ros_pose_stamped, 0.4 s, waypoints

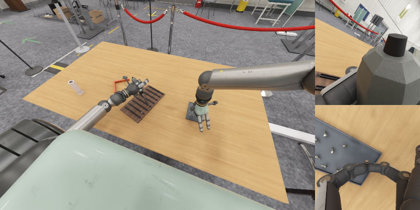R 520 -102 29, 0 -15 -99, -82 -57 9, 0, tips 0 -9 128, 23 89 140, 0 6 131, -23 92 138. L 606 282 148, 85 -51 11, -48 -70 53, 0, tips 0 -1 138, 23 33 50, 0 17 77, -23 33 50. Base. Head 20 55. Camera 122 27 636, 54 20 -82, 35 -94 0
right_pose: {position: {x: 0.5195, y: -0.1015, z: 0.0293}, orientation: {x: 0.885, y: -0.459, z: 0.035, w: 0.069}}
right_gripper: {position: 0.0000}
right_thumb: {thumb_x: 0.0000, thumb_y: -0.0089, thumb_z: 0.1283}
right_index: {index_x: 0.0230, index_y: 0.0889, index_z: 0.1398}
right_middle: {middle_x: 0.0000, middle_y: 0.0060, middle_z: 0.1308}
right_ring: {ring_x: -0.0230, ring_y: 0.0920, ring_z: 0.1380}
left_pose: {position: {x: 0.6060, y: 0.2825, z: 0.1479}, orientation: {x: 0.668, y: 0.009, z: 0.634, w: 0.389}}
left_gripper: {position: 0.0000}
left_thumb: {thumb_x: 0.0000, thumb_y: -0.0009, thumb_z: 0.1382}
left_index: {index_x: 0.0230, index_y: 0.0327, index_z: 0.0503}
left_middle: {middle_x: 0.0000, middle_y: 0.0167, middle_z: 0.0769}
left_ring: {ring_x: -0.0230, ring_y: 0.0333, ring_z: 0.0496}
base: {forward: 0.0000, left: 0.0000, turn_left: 0.000}
head: {pan: 0.354, tilt: 0.959}

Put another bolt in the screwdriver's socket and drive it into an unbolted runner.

right_pose: {position: {x: 0.5198, y: -0.1023, z: 0.0300}, orientation: {x: 0.885, y: -0.459, z: 0.034, w: 0.070}}
right_gripper: {position: 0.0002}
right_thumb: {thumb_x: 0.0000, thumb_y: -0.0067, thumb_z: 0.1270}
right_index: {index_x: 0.0230, index_y: 0.0840, index_z: 0.1427}
right_middle: {middle_x: 0.0000, middle_y: 0.0007, middle_z: 0.1274}
right_ring: {ring_x: -0.0230, ring_y: 0.0908, ring_z: 0.1381}
left_pose: {position: {x: 0.6082, y: 0.2863, z: 0.1527}, orientation: {x: 0.665, y: 0.025, z: 0.631, w: 0.399}}
left_thumb: {thumb_x: 0.0000, thumb_y: -0.0160, thumb_z: 0.1311}
left_index: {index_x: 0.0220, index_y: -0.0123, index_z: 0.0204}
left_middle: {middle_x: 0.0010, middle_y: -0.0103, middle_z: 0.0200}
left_ring: {ring_x: -0.0220, ring_y: -0.0136, ring_z: 0.0197}
base: {forward: -0.0001, left: 0.0001, turn_left: 0.000}
